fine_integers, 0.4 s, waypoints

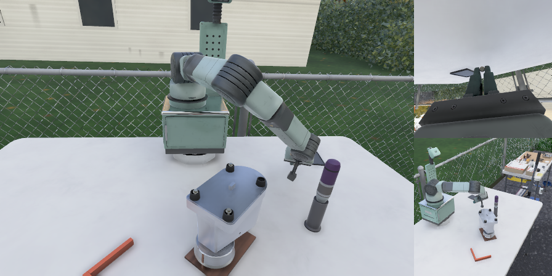R 162 399 51, -66 29 -69, -40 -92 0, 11. Camera 923 -43 551, -89 10 -45, 9 100 4
16230,39924,5091,-26926,5640,11523,1070

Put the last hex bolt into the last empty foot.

25195,32395,13251,-29408,6129,6250,0
